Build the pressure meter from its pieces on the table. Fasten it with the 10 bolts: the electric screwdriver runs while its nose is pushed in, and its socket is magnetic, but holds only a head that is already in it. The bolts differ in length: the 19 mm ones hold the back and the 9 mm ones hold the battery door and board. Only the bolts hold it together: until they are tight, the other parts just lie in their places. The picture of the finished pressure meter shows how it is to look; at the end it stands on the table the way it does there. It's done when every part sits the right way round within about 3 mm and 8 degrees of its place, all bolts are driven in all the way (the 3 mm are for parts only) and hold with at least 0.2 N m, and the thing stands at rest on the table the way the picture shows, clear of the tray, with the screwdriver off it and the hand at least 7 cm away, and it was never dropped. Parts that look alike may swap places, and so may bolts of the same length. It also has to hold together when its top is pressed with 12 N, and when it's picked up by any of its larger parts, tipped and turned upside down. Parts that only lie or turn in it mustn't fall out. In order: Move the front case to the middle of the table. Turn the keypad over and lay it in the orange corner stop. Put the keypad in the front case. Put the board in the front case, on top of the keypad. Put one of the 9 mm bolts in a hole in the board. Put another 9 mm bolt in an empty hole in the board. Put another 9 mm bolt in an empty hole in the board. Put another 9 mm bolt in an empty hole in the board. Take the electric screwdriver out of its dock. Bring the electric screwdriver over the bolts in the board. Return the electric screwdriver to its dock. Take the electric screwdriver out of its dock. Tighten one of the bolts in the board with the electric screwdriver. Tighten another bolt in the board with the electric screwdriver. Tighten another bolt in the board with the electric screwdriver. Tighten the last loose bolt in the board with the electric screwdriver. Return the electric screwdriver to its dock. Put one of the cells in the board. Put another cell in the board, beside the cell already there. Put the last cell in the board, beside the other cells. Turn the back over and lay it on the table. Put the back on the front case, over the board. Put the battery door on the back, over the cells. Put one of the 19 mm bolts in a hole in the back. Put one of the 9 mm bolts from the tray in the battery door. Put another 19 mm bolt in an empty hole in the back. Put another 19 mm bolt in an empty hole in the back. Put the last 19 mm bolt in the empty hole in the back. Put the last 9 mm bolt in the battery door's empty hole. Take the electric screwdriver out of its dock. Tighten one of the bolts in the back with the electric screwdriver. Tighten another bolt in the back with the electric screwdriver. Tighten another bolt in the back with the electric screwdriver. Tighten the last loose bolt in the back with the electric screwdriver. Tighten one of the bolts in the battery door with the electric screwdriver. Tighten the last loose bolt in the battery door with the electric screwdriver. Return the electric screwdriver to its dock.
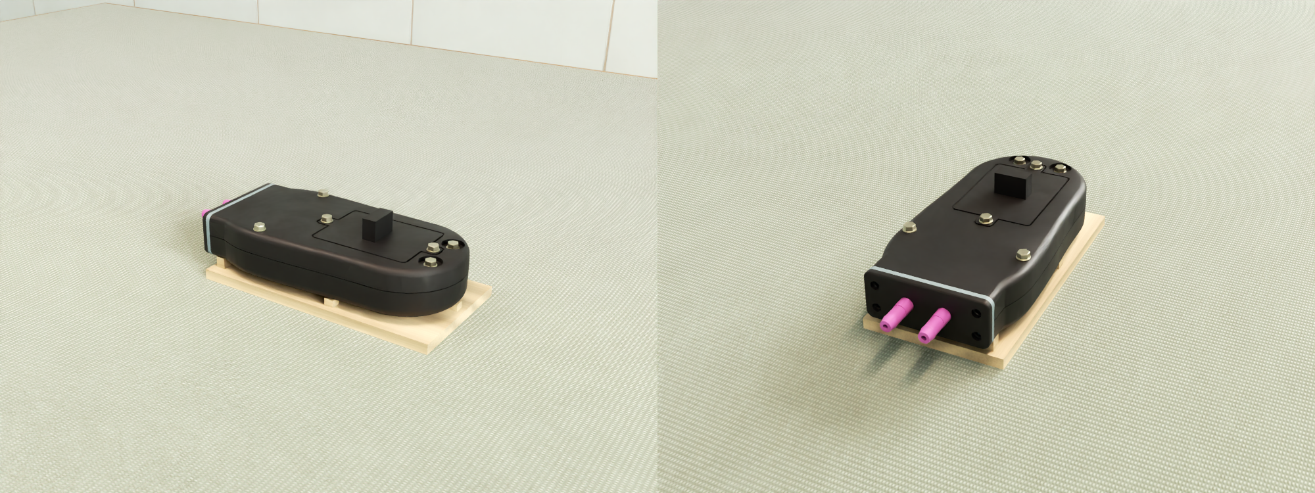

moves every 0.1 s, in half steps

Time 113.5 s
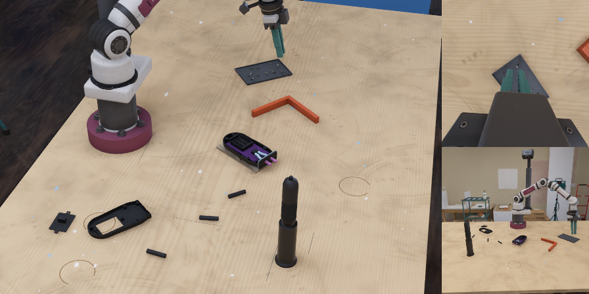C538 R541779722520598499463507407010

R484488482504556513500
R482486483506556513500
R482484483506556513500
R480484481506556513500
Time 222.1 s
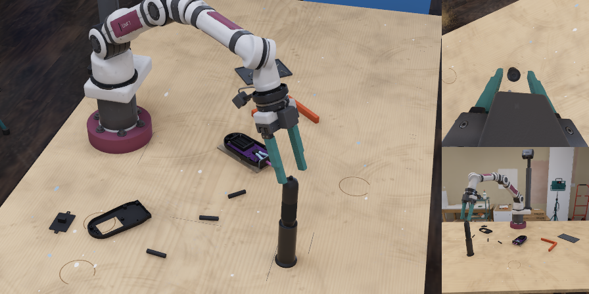C538 R532734526526592472428499430048

R504544501506500505500
R504570501506498506500
R502574499506498506500
R500570500506500506500
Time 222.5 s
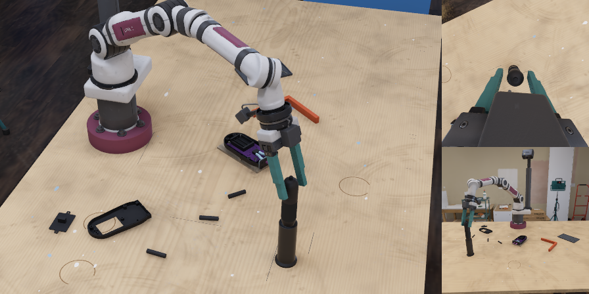C538 R533746526523594476429499430048

R500562500506500506500
R500556500506500505500
R500548500506500505500
R500540500506500505500
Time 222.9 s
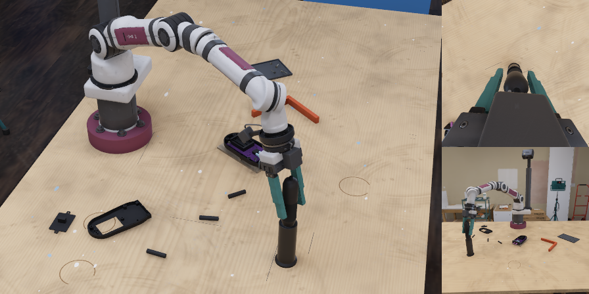C538 R533758526519596480429499430048

R500534500
R500526500503500501500
hold
R502502499500500500460
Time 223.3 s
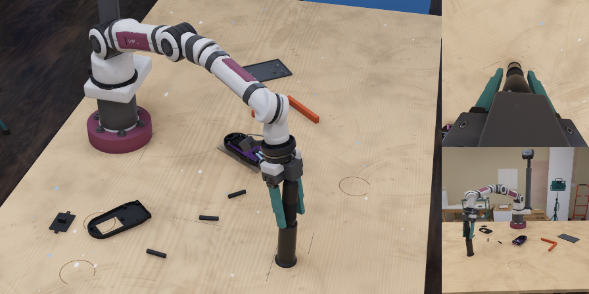C538 R533763526518597482429500429048

R500500500500500500460
R500502500500500500460
R500502500500502500460
R500502500500500500490
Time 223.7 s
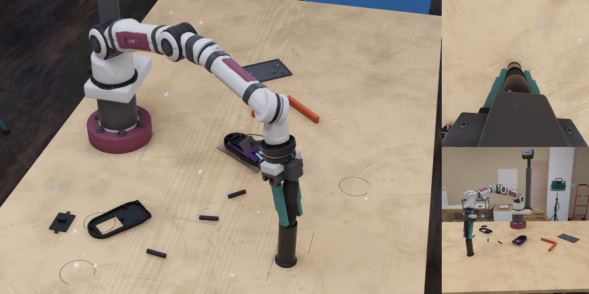C538 R533763526518597482429500430032

R500502500500500500490
R500502500500500500490
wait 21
R499494503
R497480505497500499500
R495460506497500497500
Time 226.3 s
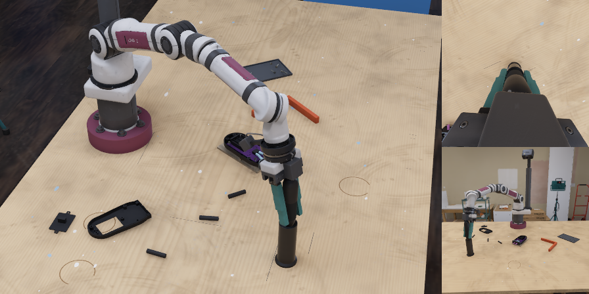C538 R533762527518596481429500430032

R494444506494500495500
R493432504494500494500
R493422504494500494500
R491416505492500494500
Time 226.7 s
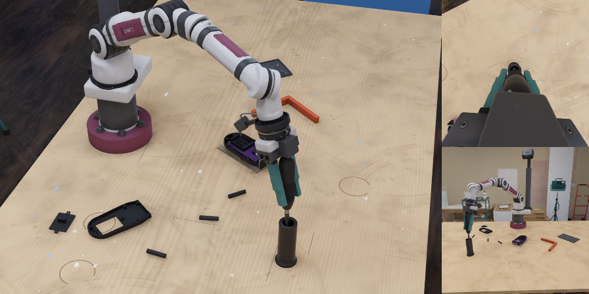C538 R532748528522595477429500430032

R491414505492500494500
R495418516494492495500
R502428533497482499500
R504452561499470503500
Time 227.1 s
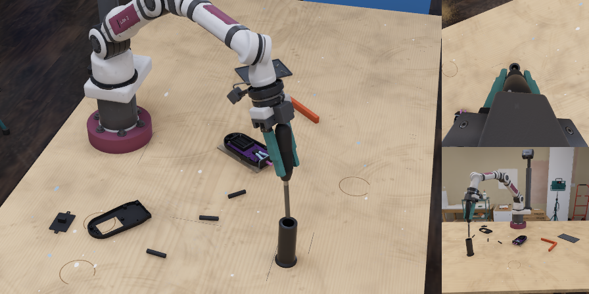C538 R531732531527593474433499426032

R503480589501462504500
R502500606502454506500
R502510615502450506500
R502514615502446506500
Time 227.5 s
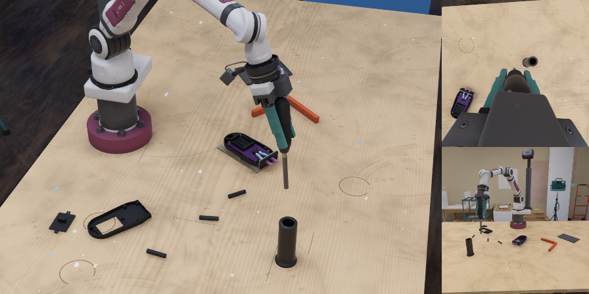C538 R531730551531593482459496409032

R506516613502444508500
R507516611502442508500
R508518608502440508500
R508520608504440505500
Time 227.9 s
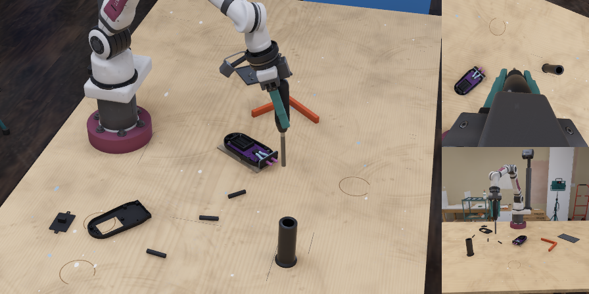C538 R533734574531595495499495400032

R504522608504440505500
R500526607502442506500
R500530607502444506500
R500534601502450506500
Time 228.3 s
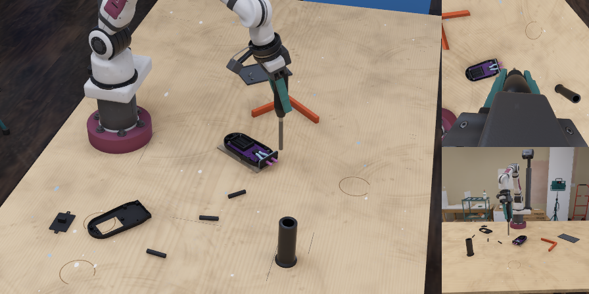C538 R533739596527596508539497408032

R502534594502454506500
R501532585502462506500
R500530575503470503500
R500526561503478501500
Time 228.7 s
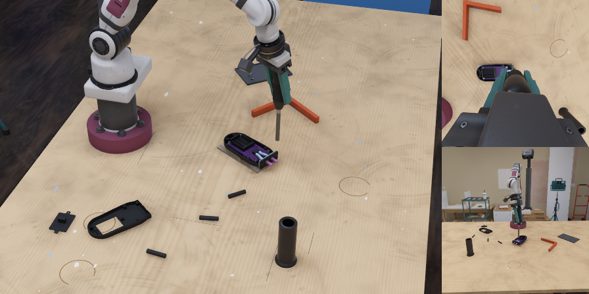C538 R533746614520597515563499422032

R500522548501484502500
R499514532
R500506513502496499500
hold
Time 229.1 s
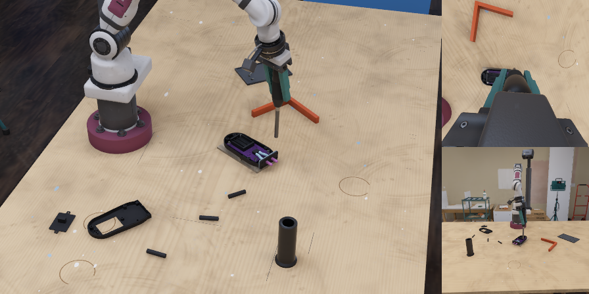C538 R534749621519597517568499427032

hold
hold
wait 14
R497500497
R494500494
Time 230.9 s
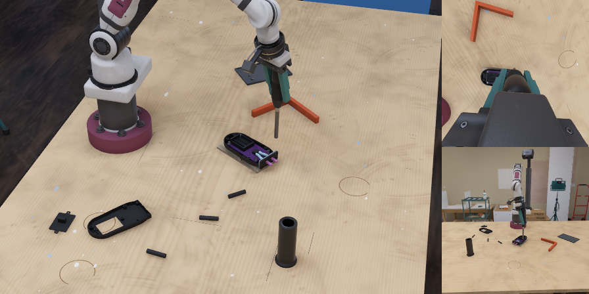C538 R533750620519597517569500427032

R489500493502500499500
R486500494
R487518491500500500500
R491538492
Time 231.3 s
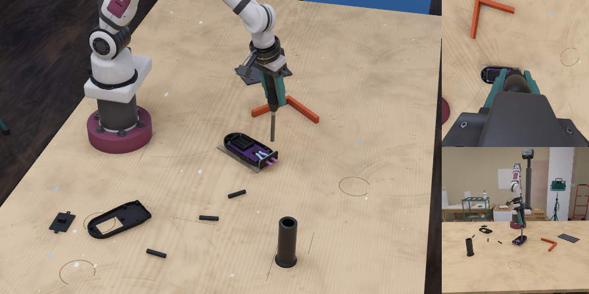C538 R531752618519596518569500427032

R494532495
hold
R500500500
hold
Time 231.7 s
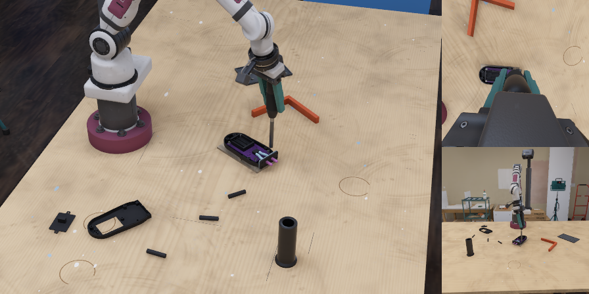C538 R530756618519597518569500427032

hold
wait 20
R494498495
R489500491499500498500
R489500493
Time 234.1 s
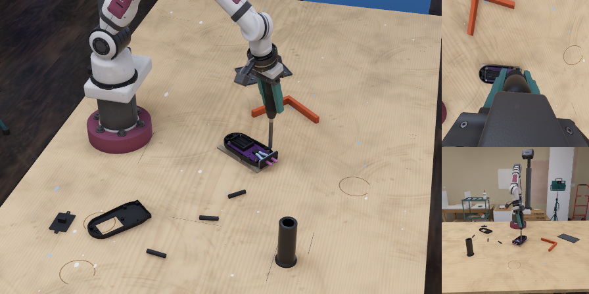C538 R529756617520596518569499427032

R492500494
R497502497
R497504499
R500506500
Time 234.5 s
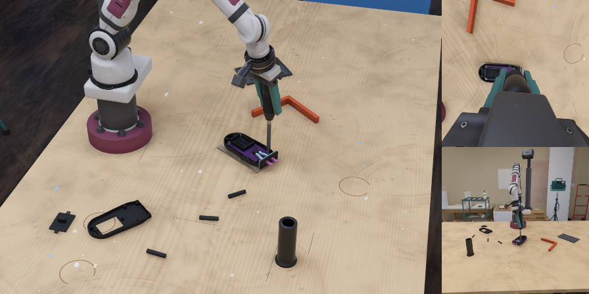C538 R528756617520596518569499427032

R500506500
R500504500
R500504500
R500508500
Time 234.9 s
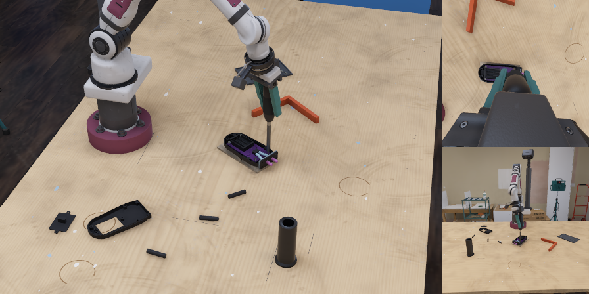C538 R528757617520596518569499427032

R500510500
R500512500
R499514498
R499512498
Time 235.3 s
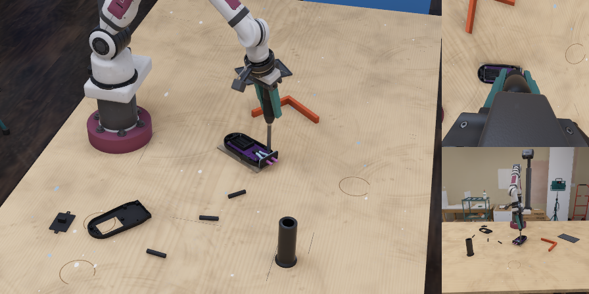C538 R528759617520596519568500427032

hold
hold
hold
hold
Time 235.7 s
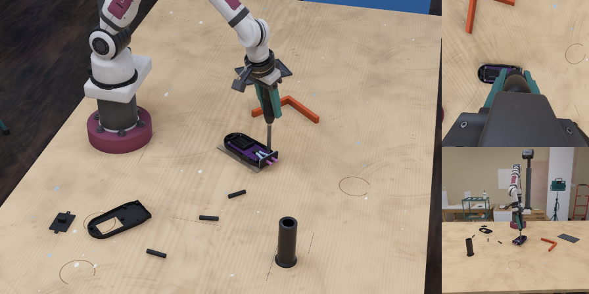C538 R528759617520596519568500427032

hold
hold
R499512498
R499514498498500501500
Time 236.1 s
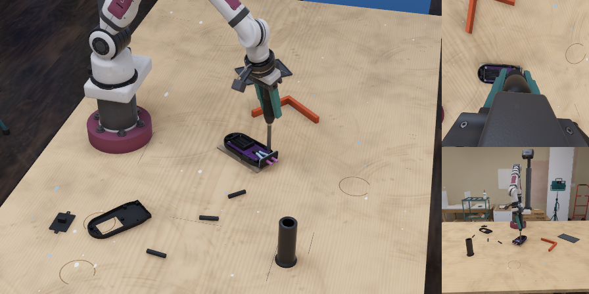C538 R528759617520596519568500427032

R499516498
R500518500
R498520501
hold
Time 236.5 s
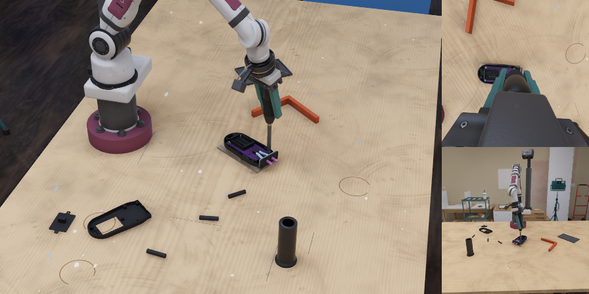C538 R528759617520596519568500427032

hold
hold
R500522500
hold
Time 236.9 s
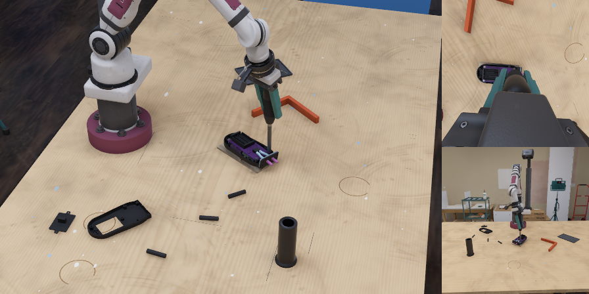C538 R529759616521596518568499427032

hold
hold
hold
hold
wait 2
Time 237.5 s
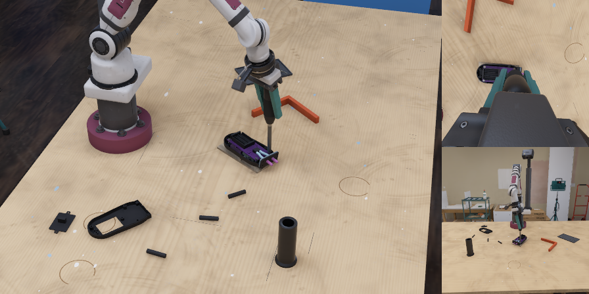C538 R529759616520596518568499427032

hold
hold
hold
hold
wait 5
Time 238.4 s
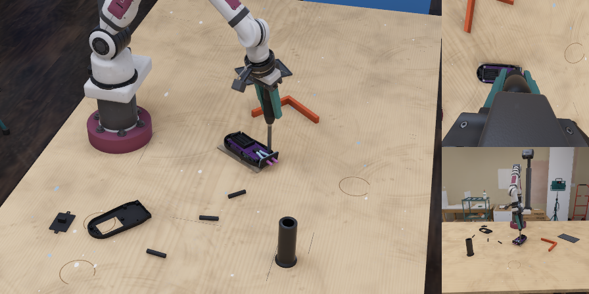C538 R529759616521596518568499427032

hold
hold
hold
hold
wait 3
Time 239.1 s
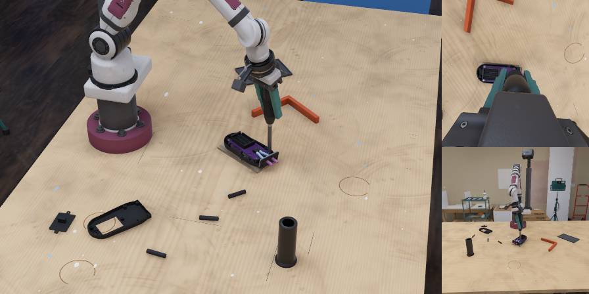C538 R529759616521596517568499427032

hold
hold
hold
hold
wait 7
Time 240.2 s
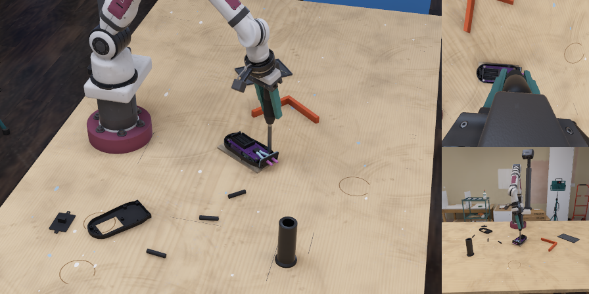C538 R529759616521596517568499427032

hold
hold
hold
hold
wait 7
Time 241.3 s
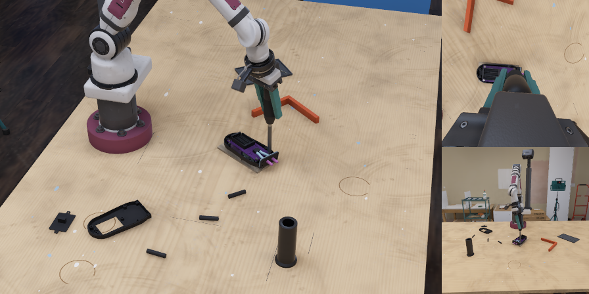C538 R529759616521596517568499427032

hold
hold
hold
hold
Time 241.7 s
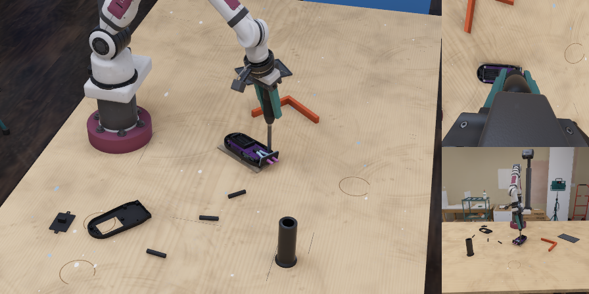C538 R529759616520596518568499427032

R500498500500500500500
R500498500
hold
hold
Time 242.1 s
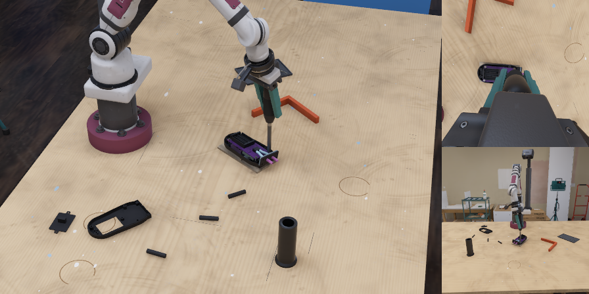C538 R528758616521596518568499427032

hold
hold
hold
hold
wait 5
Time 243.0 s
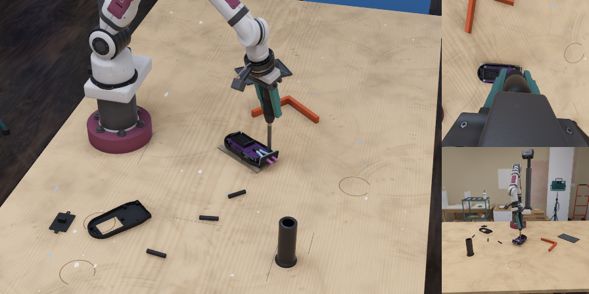C538 R528758616521596518568499427032

hold
hold
hold
hold
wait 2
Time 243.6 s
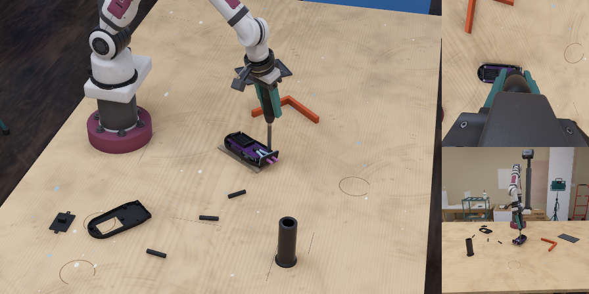C538 R528758616521596518568499427032

hold
hold
hold
hold
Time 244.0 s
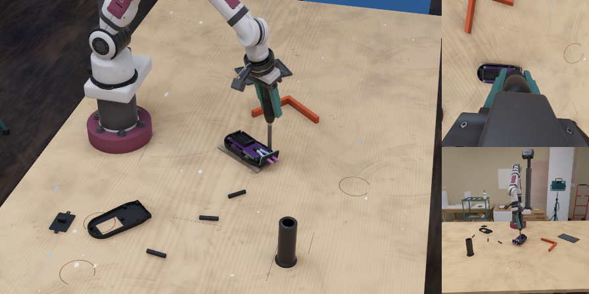C538 R529758616521596518568499427032

hold
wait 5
R500504500
R500502500
R500500500
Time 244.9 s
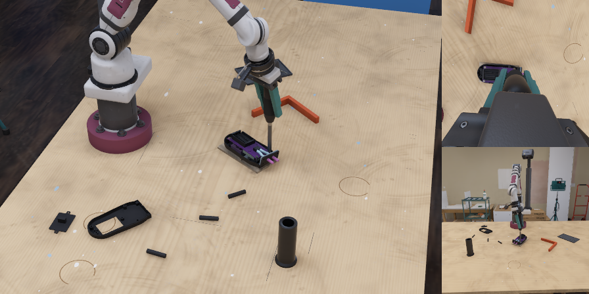C538 R529758616521596518568499427032

hold
R500502500
R500500500
hold
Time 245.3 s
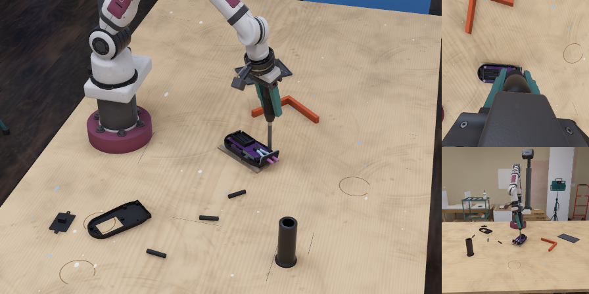C538 R529757616521596518568499427032

R500500500
hold
R500498500
hold
R500498500
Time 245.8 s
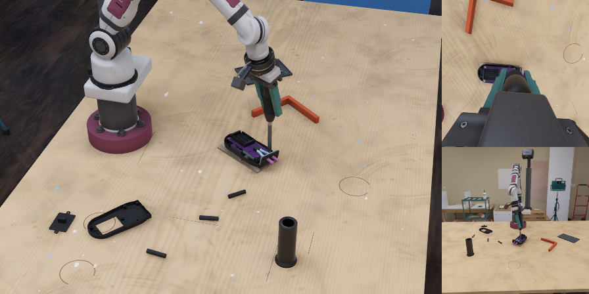C538 R529757616521596518568499427032

R500496500
hold
R500496500
R500496500
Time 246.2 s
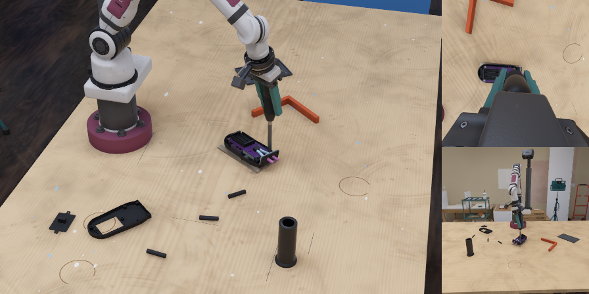C538 R529757616521596518568499427032

R500496500
R500496500
R500496500
R500496500
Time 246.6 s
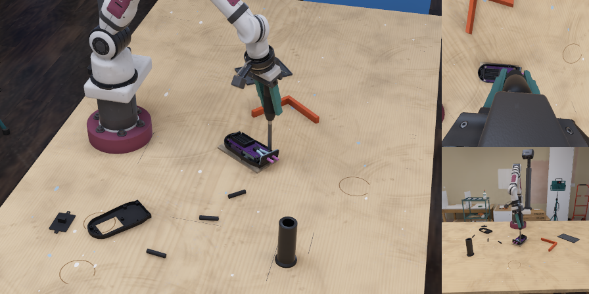C538 R529756616521596518568499427032

R500496500
R500496500
R500496500
R500496500
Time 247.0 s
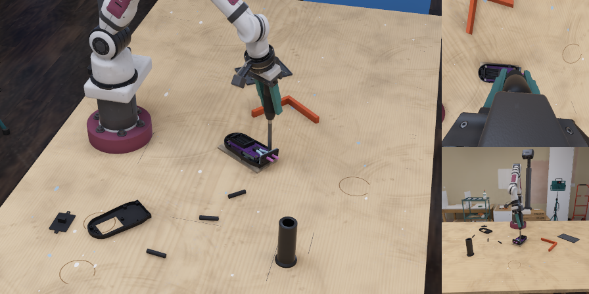C538 R529756616521596518568499427032

R500494500
hold
R500494500
R499494498
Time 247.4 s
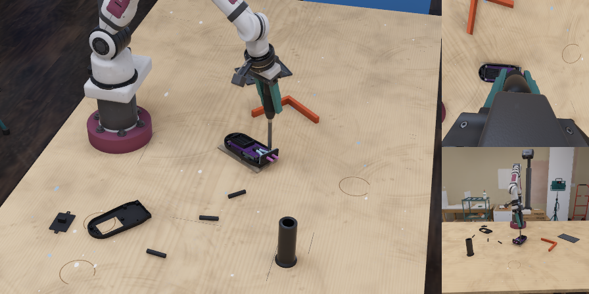C538 R529755616521596518568499427032

R501492497
R503492497
R502492499
R501492497
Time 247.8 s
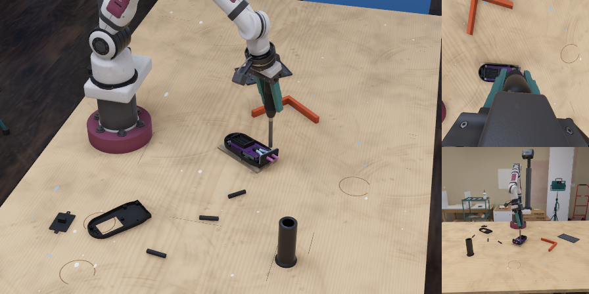C538 R529754616521596518568499427032

R503494501
R507496508
R508498512
R508498512
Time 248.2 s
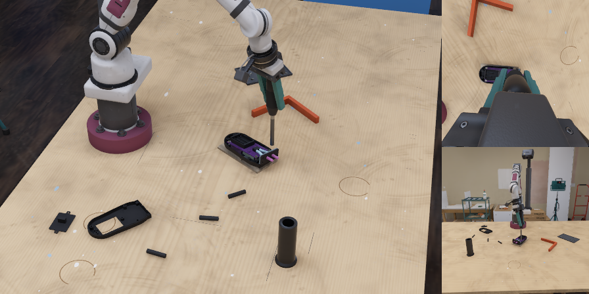C538 R530753618521596518568499427032

R505498509500500500500
R504498505
hold
hold
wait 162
